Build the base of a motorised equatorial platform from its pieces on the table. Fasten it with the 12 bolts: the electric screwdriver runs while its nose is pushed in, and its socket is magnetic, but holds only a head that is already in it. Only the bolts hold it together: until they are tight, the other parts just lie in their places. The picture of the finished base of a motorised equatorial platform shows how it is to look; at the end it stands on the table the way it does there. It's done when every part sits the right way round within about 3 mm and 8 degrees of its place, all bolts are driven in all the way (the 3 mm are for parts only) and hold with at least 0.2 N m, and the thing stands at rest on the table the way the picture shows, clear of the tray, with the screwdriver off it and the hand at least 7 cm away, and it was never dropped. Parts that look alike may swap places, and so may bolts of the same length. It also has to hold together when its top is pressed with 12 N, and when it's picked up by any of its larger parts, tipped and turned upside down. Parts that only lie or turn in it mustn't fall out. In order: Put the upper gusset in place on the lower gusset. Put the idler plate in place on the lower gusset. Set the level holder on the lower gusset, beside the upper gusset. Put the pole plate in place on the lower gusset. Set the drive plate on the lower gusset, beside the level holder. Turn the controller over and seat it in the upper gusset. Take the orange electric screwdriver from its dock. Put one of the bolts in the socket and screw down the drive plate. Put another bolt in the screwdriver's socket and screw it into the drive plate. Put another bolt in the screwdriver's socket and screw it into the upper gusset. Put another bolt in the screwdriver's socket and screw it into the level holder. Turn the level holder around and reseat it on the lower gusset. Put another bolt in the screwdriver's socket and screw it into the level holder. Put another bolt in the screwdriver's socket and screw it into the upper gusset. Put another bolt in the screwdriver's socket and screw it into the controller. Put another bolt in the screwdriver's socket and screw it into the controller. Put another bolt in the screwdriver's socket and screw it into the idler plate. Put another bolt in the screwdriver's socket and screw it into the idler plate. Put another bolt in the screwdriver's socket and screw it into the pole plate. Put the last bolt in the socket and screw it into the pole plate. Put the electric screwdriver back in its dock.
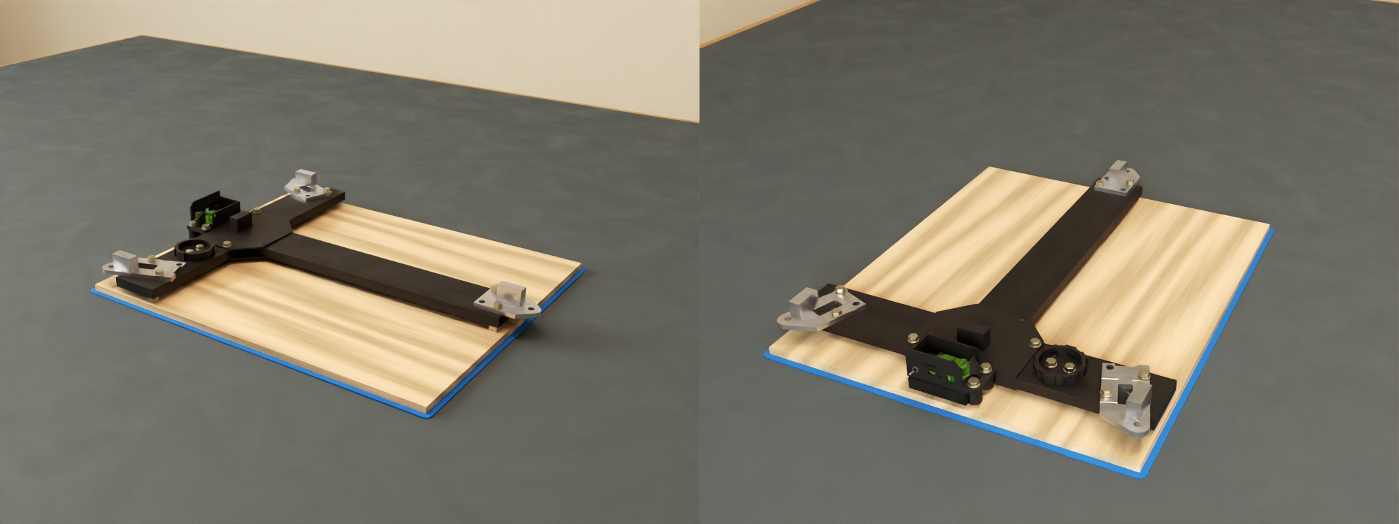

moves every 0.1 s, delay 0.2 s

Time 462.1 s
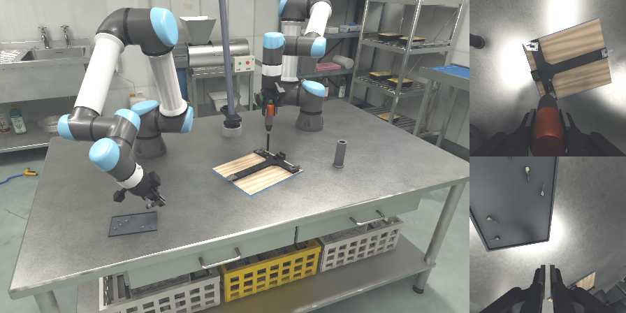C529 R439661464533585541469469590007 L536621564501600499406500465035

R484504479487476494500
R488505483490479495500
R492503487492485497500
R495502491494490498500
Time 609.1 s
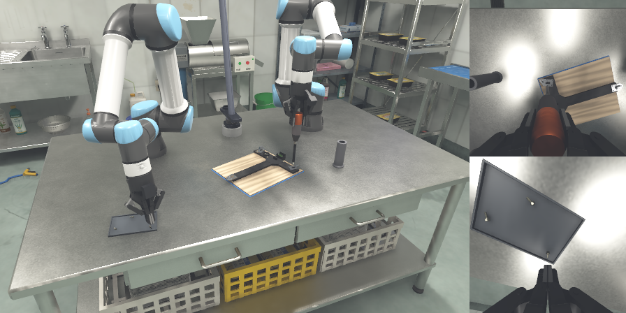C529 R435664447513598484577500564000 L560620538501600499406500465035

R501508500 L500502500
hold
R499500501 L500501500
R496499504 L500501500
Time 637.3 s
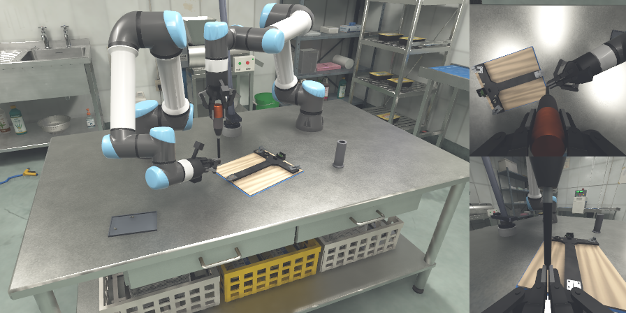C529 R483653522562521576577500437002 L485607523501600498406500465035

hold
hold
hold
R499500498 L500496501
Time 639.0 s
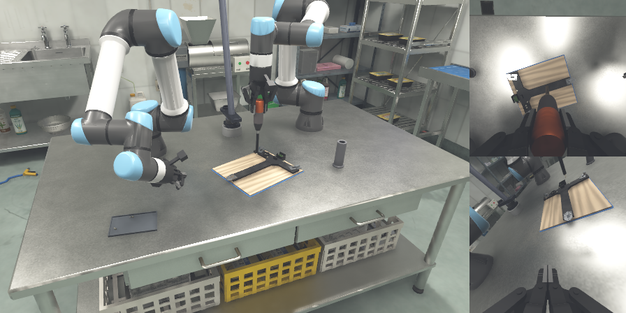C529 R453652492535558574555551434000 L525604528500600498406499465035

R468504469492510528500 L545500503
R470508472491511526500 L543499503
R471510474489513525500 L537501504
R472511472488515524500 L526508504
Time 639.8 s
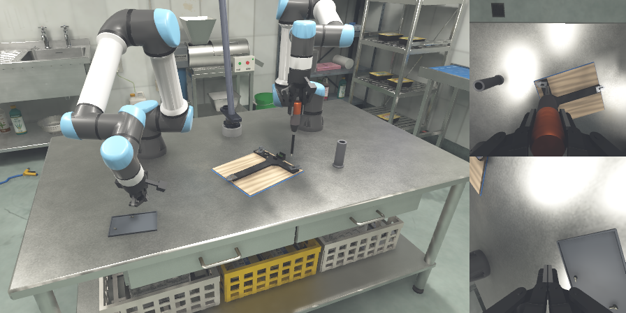C529 R425658466499587549481548414000 L557608532500600499406499465035

R471509475486516520500 L500519500
R476507478488514518500 L500516500
R481506483490511515500 L500512500
R487504488492508511500 L500505500
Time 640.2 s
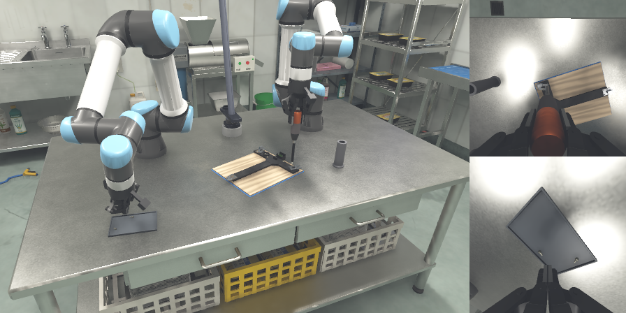C529 R412662454481592533449520416000 L558617532500600499406500465035

R492502493495505507500
L500499500
R500501500499500501500
R500500500
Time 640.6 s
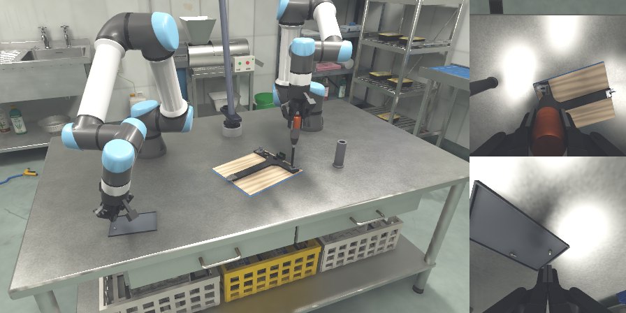C529 R406663448470591527436501423000 L558620532500600499406500465035

R500500500
hold
hold
hold
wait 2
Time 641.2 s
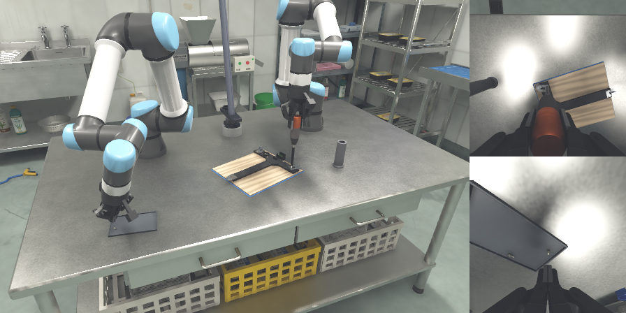C529 R406664448469591526436500423000 L558620532500600499406500465035

hold
hold
hold
hold
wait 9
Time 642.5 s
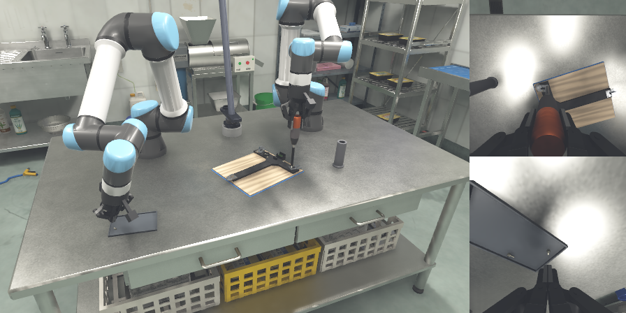C529 R406664448469591526436500423000 L558620532500600499406500465035

hold
hold
hold
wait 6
R500501500
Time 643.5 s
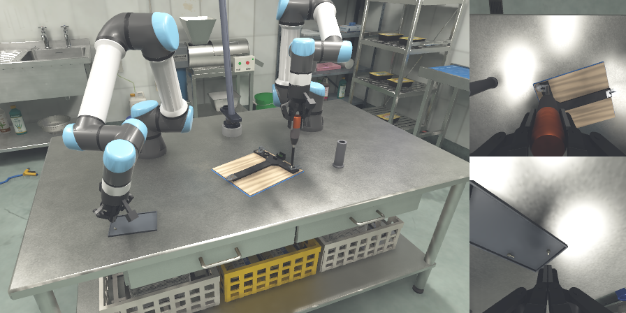C529 R406664448469591526436500423000 L558620532500600499406500465035

R499505500500502500500 L500500500
R499511500500503500500
R499512500500502500500 L500501500
R500510500 L500502500
R500505499 L500502500
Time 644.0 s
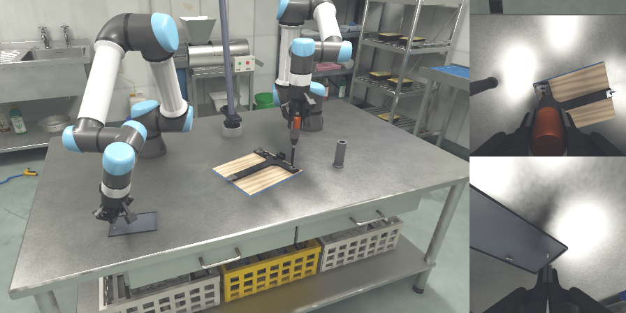C529 R406666448470591527434500425000 L558621532500600499406500465035

L500502500
R502500498
R504500497 L500501500
R506500495500501500500 L500501500
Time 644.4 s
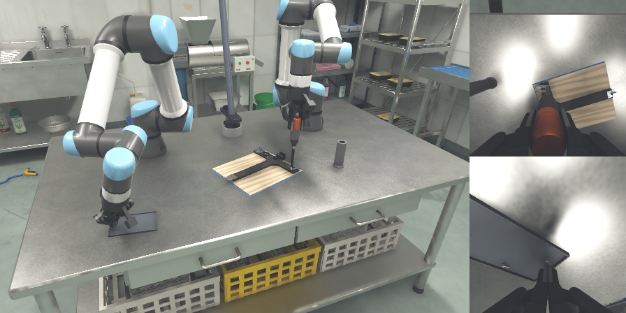C529 R405669448470591527434500425000 L558622532500600499406500465035

R506500495 L500501501
R506500495
R505500495
R503500497
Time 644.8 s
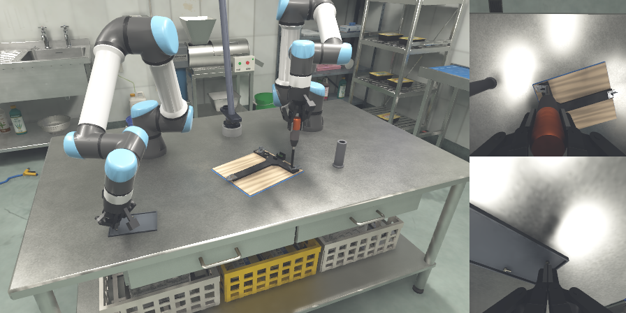C529 R408669446470591527433500426000 L558622532500600498406500465035

R501499499
R500495501
R499491502500500500511
R498489502
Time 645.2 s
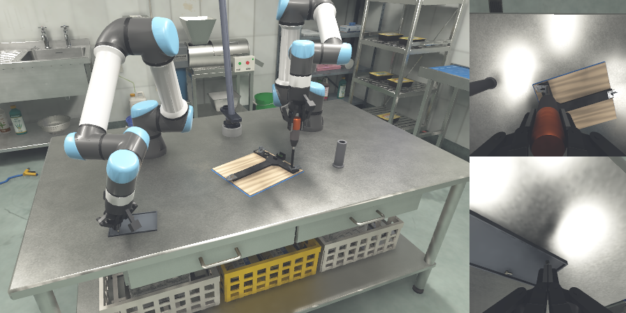C529 R409669445470591527433500426000 L558622532500600498406500465035

R497490502
R498494501
hold
hold
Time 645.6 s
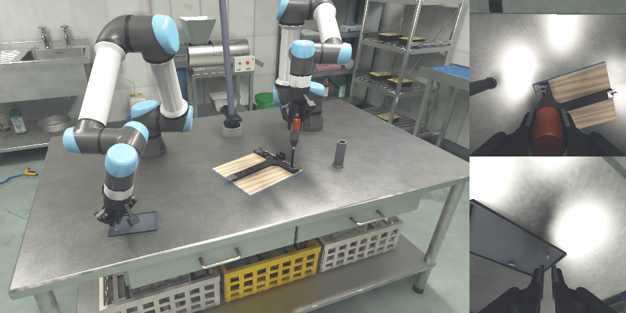C529 R408664446470591527433500426011 L558622532500600498406500465035

hold
hold
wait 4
L500501499
hold
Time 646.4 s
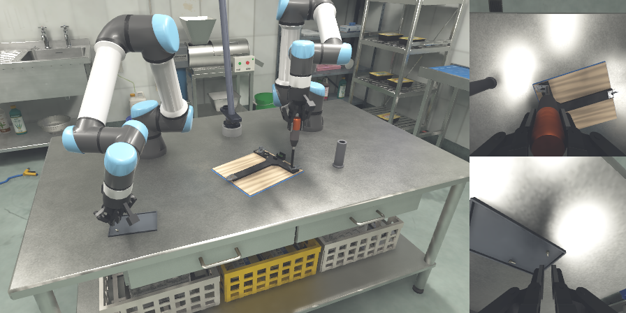C529 R408664446470591527433500426011 L558623532500600499406500465035

hold
L500498500
hold
hold
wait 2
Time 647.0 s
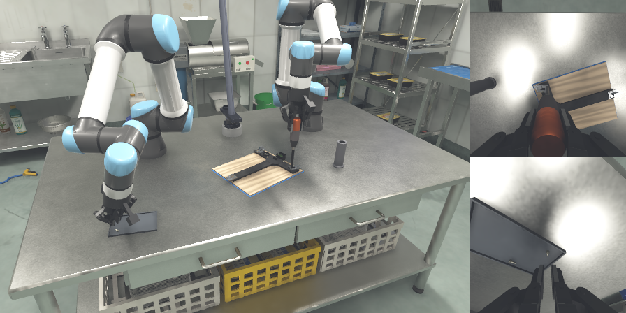C529 R408664446470591527433500426011 L558623532500600499406500465035

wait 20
R499501500 L500500500
R499503501500502500500 L500502500
R499507501500504500500 L500504500
R499510501500505500500 L500504500
R499511501500504500500 L500504500
R499510500 L500504500
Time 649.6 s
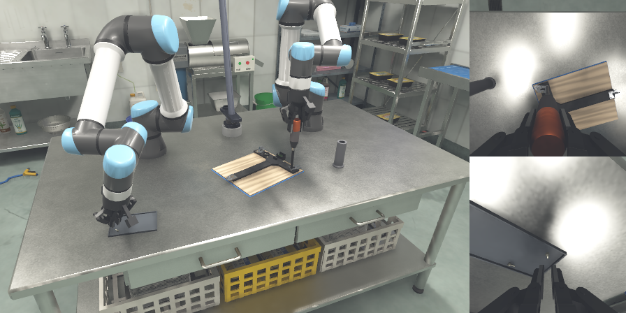C529 R408666446471591528430500428011 L558624532500600499406500465035

R500507500
L500503500
R500501500500500500503
R500501500500500500503
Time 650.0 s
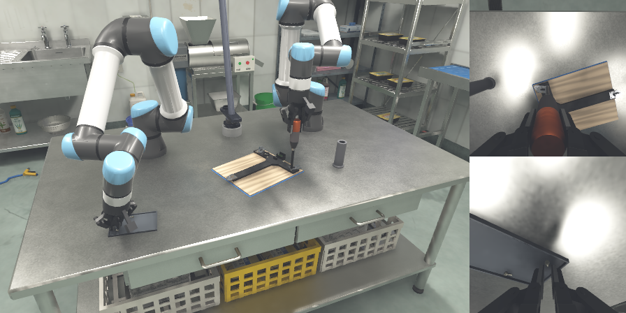C529 R408670446472591529428500430011 L558624532500600499406500465035

R500500500500500500496
L500503500
hold
R500500500500500500497
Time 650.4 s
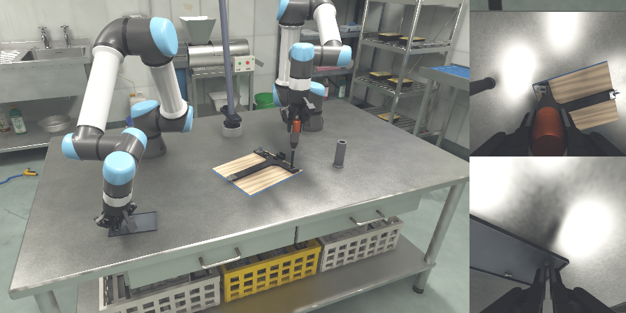C529 R408670446472591529428500430002 L558625532500600499406500465035

hold
hold
L500503500
hold
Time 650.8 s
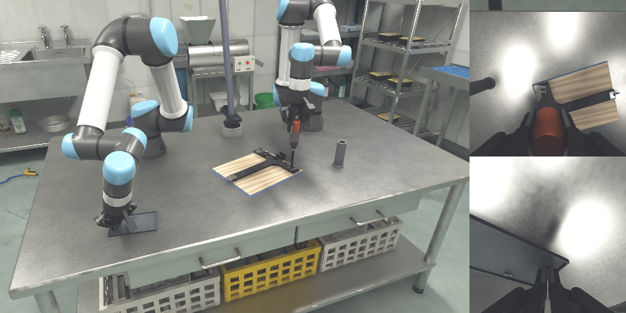C529 R408670446472591529428500430002 L558625532500600499406500465035

hold
L500503500
hold
hold
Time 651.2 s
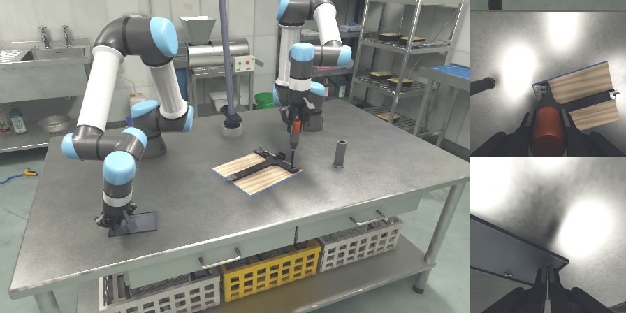C529 R408670446472591529428500430002 L558625532500600499406500465035

L500503500
hold
hold
L500503500
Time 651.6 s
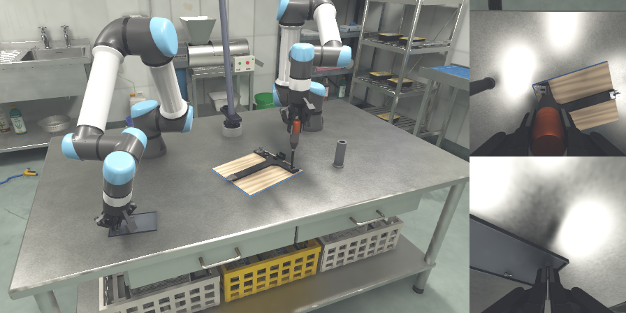C529 R408670446472591529428500430002 L558625532500600499406500465035

hold
L500504500
hold
hold
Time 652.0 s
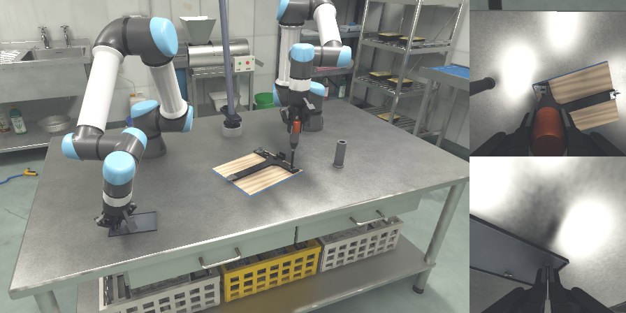C529 R408670446472591529428500430002 L558625532500600499406500465035

hold
hold
hold
hold
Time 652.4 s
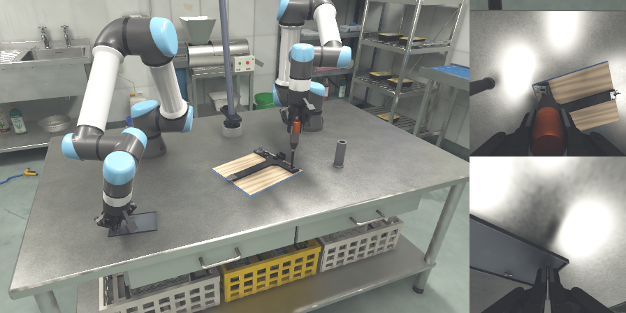C529 R408670446472591529428500430002 L558625532500600499406500465035

L500504500
hold
hold
hold
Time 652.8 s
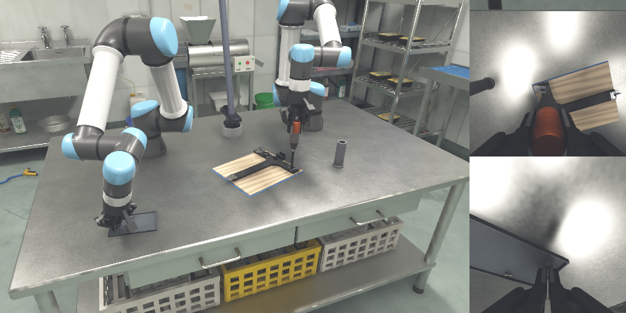C529 R408670446472591529428500430002 L558626532500600499406500465035

hold
hold
hold
hold
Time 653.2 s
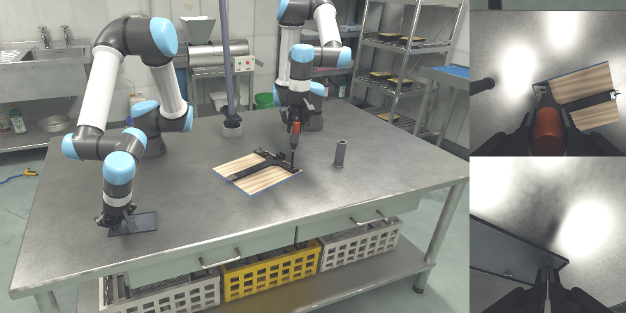C529 R408670446472591529428500430002 L558626532500600499406500465035

hold
hold
hold
hold
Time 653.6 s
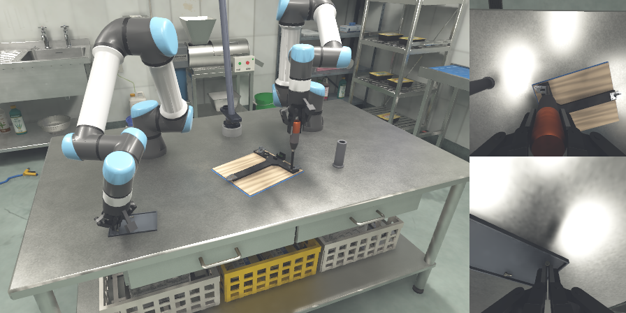C529 R408670446472591529428500430002 L558626532500600499407500464035

hold
hold
hold
hold
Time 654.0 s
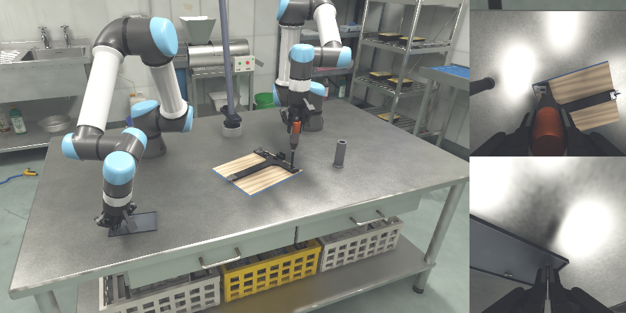C529 R408670446472591529428500430002 L558626532500600499406500465035

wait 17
R499496500
R499488501
R505483506501497496500
R515481514504491491500
R525485523506486486500
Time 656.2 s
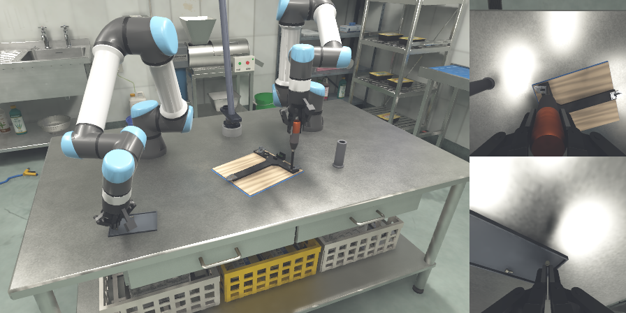C529 R407668446472591529428500430002 L558626532500600499406500465035

R532490529508482482500
R535495533509481480500 L500499501
R535497536509480480500 L499493502
R535497536508480479500 L498484501
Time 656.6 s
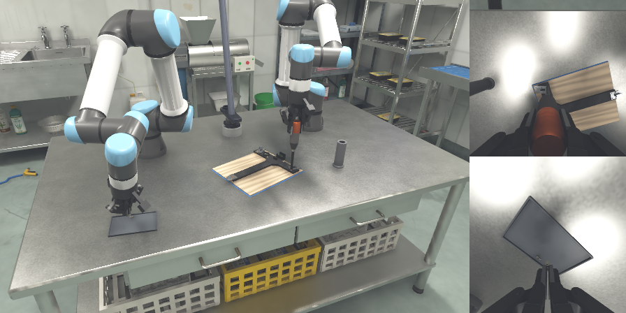C529 R416661454482593531442515420002 L558626532500600499406500465035

R536496535507481478500 L496472500
R536495534506482478500 L486471497500503500500
R537495534506482478500 L471477495500508500500
R536496534505483478500 L461484495500511500500
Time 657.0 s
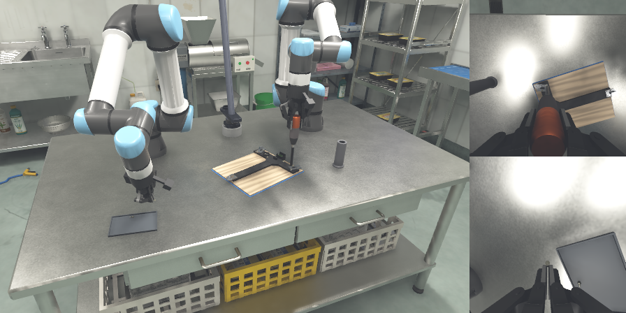C529 R433659471501591540481540410002 L557619532500600498406500465035

R535496535504483477500 L456487494500511500500
R534496535502484477500 L455489494500511500500
R536496535502485476500 L454489494500512501500
R535495533501486477500 L455488493500512501500
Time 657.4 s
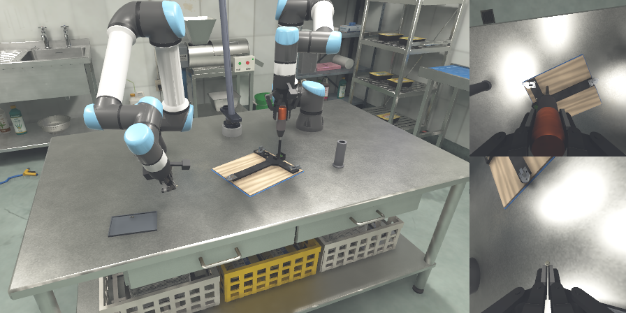C529 R449657487518585549520546413002 L541611530501600498402500479035

R535494534500487477500 L454489493500512501500
R537493535499487476500 L452488493500512501500
R537495535498488476500 L452488495500511501500
R534495533498490477500 L453489496500511501500
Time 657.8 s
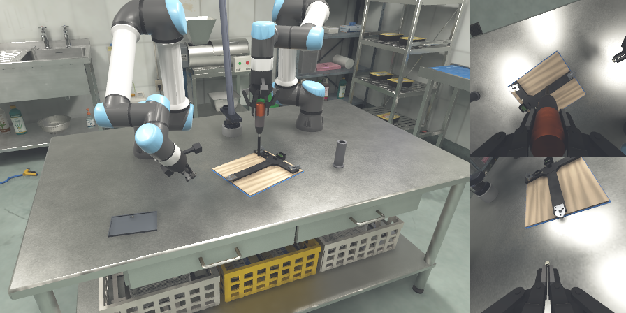C529 R464655502534576556553533422002 L521606527500600498400500497035

R531495530499491479500 L454490495499512500500
R524495523499492483500 L458491495500511500500
R517497516499495488500 L463490496500509501500
R509499510500498493500 L472494497500507501500
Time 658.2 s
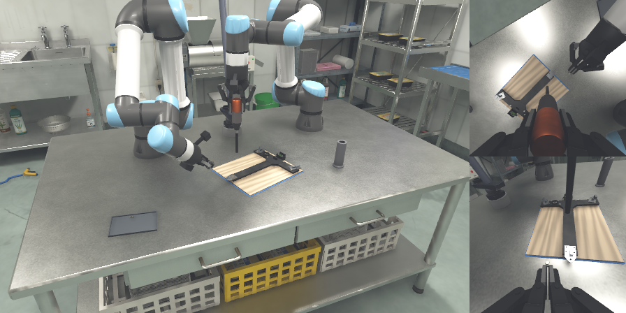C529 R479653516548564561573510432002 L500602525500600498401501515035

R503500504 L482499498500505501500
L491502499
L497501500500501500500
hold
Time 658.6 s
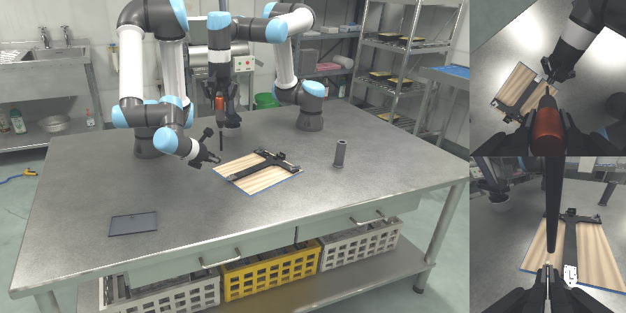C529 R484652521552559562577501436002 L487600523500600499403500526035

hold
hold
hold
hold
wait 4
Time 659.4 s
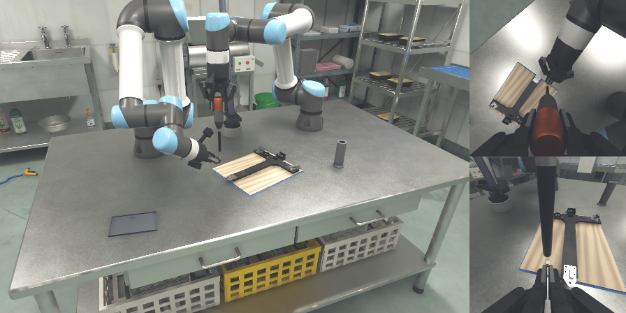C529 R484652521552558562577501436002 L486600523500600499404500527035

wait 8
L500500500
L500504499
L499508498
L499511499
L500510500
R500499500 L500506500
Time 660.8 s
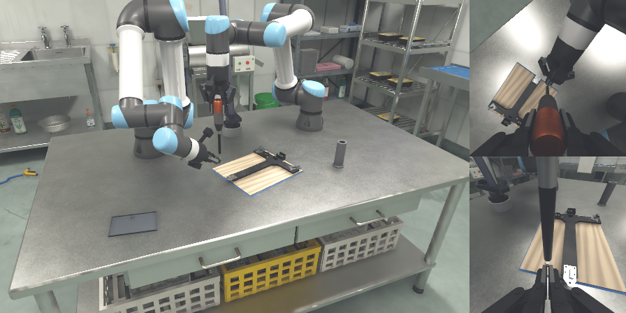C529 R484652521552559562577501436002 L486603523500600499404500527035

L500502500
hold
hold
hold
hold
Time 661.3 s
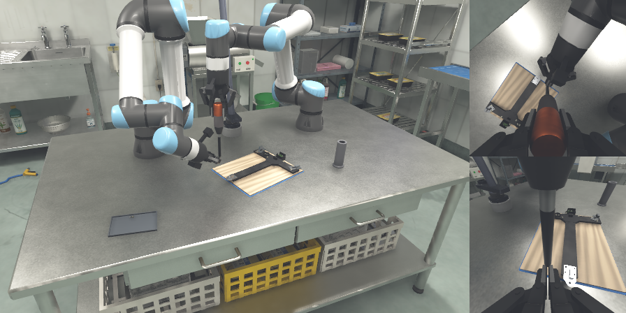C529 R484652521552559562577501436002 L486605523500600499404500527035

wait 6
L500500500500488500500
L500501500500469500500
L500501500500458500500
L500500500500456500500
L500500500500464500500
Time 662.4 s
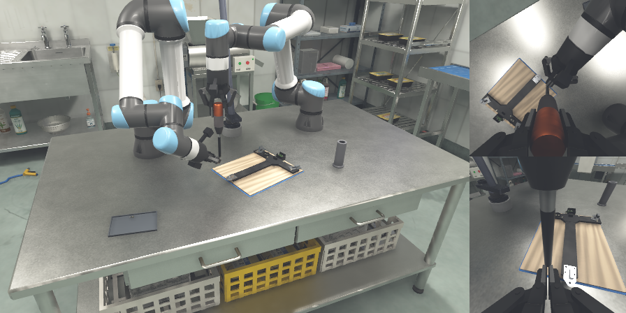C529 R484652521552559562577501436002 L486605523500600498400500504035

L500500500500482501500
L500501500500500501500
L500501500500514500500
L500501500500514500500
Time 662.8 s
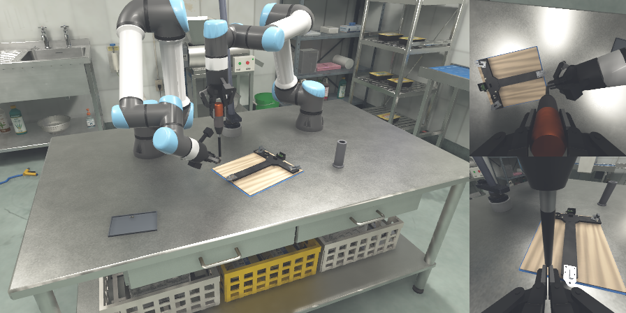C529 R484652521552559562577501436002 L486605523501600498410500456035

L500501500500500500500
L500501500500491500500
L500501500500497500500
L500501500500503500500
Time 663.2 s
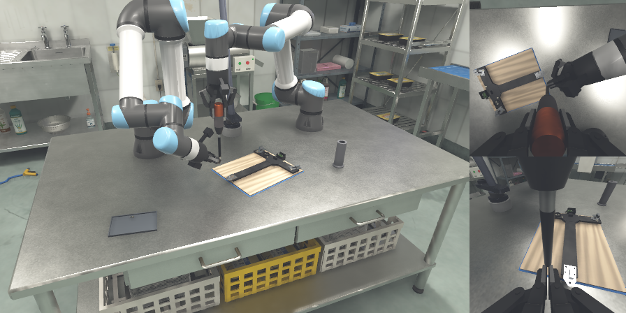C529 R484652521552559562577501436002 L486606523501600498406500466035

hold
hold
hold
hold
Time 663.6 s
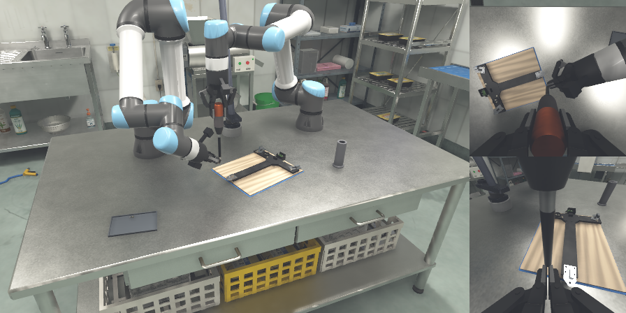C529 R484652521552559562577501436002 L486606523501600498406500465035

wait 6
L500500500500486500500
L500500500500467500500
L500500500500457500500
L500500500500456500500
L500500500500466501500
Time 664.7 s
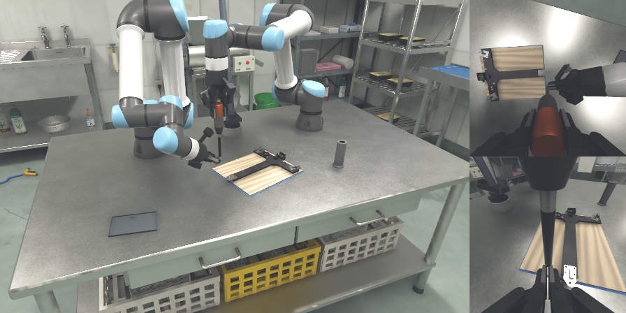C529 R484652521552559562577501436002 L486605523502600499423501436035

L500500500500484501500
L500499499500502500500
L500499499500515500500
L500499500500513500500
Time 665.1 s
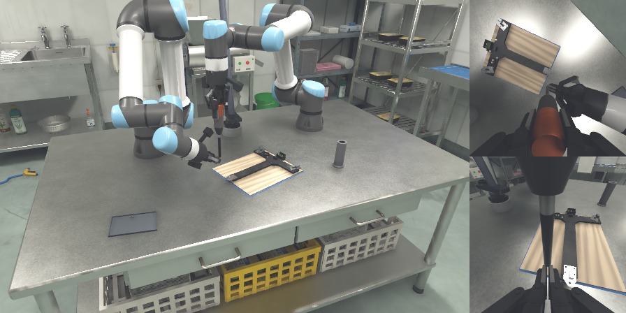C529 R484652521552559562577501436002 L486606523502600499453500412035

L500499500499498500500
L500499500499492500500
L500499500500498500500
L500499500500503500500
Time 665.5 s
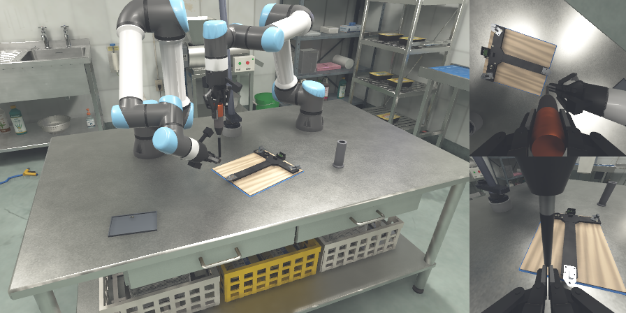C529 R484652521552559562577501436002 L486606523502600499446500416035

hold
hold
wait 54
R500500500500499500509
hold
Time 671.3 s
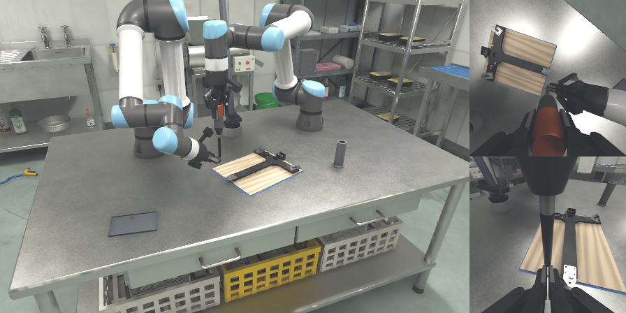C529 R484652521552558562577501436002 L486606523502600499445500417035

R500500500500500500500
hold
hold
hold
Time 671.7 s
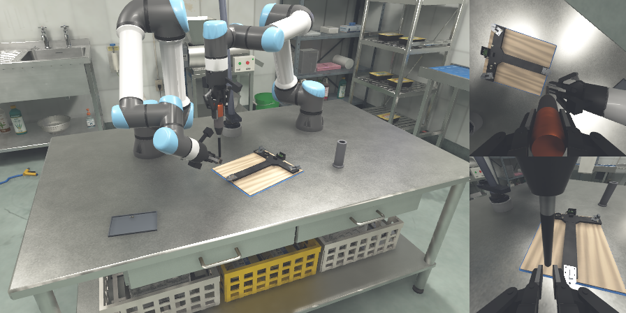C529 R484652521551558563577501436015 L486606523502600499445500417035

R500500499 L501499500
R497497496 L502494499500501500500
R493494491 L503488498500503500500
R486492485498499501500 L509489496500510500500
R478493479495497502500 L516495494500517500500
R471498474491494504500 L521498492500523500500
